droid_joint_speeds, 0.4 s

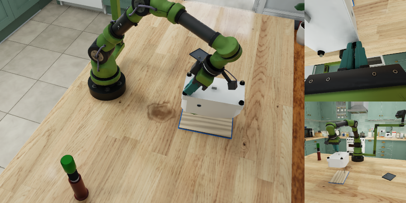R joints -2 35 -23 70 -42 129 113, 393 -107 223, -45 0 -89, -1 -100 0, 8. Camera 497 -789 904, -22 63 -74, 94 34 0

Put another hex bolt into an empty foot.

[0.00, 0.01, 0.00, 0.03, 0.04, -0.06, 0.04, 0.94]
